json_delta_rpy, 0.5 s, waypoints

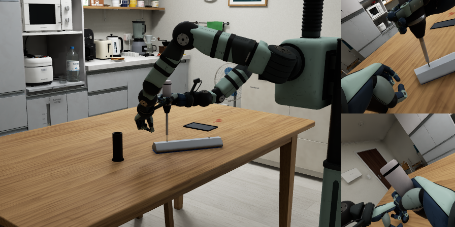R 586 165 984, -8 100 -2, 100 8 0, 0, tips 14 43 99, 17 45 104, 4 34 99, -9 39 99. L 589 232 864, -8 -30 -95, -96 27 0, 3, tips 15 -28 90, 16 -51 91, 5 -37 62, -8 -34 55. Base. Camera -524 1474 1326, 61 -76 -23, -78 -63 1

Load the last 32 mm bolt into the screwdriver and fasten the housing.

{"right": {"position": {"x": 0.3, "y": 0.1, "z": 1.4}, "rotation": {"roll": 0.2, "pitch": -0.3, "yaw": 0.0}, "thumb": {"thumb_x": 5.9, "thumb_y": 23.9, "thumb_z": -15.9}, "index": {"index_x": -1.2, "index_y": -24.0, "index_z": -14.0}, "middle": {"middle_x": 0.0, "middle_y": 1.9, "middle_z": 1.7}, "ring": {"ring_x": 0.2, "ring_y": -1.2, "ring_z": -0.1}}, "left": {"position": {"x": 0.1, "y": -0.1, "z": 0.0}, "grip": 0.03, "thumb": {"thumb_x": 0.1, "thumb_y": 0.1, "thumb_z": -0.1}, "index": {"index_x": 0.0, "index_y": -0.1, "index_z": 0.0}, "middle": {"middle_x": 0.0, "middle_y": -0.1, "middle_z": -0.7}, "ring": {"ring_x": 0.0, "ring_y": -0.5, "ring_z": -0.7}}, "base": {"forward": -0.2, "left": 0.7, "turn_left": 0.0}}
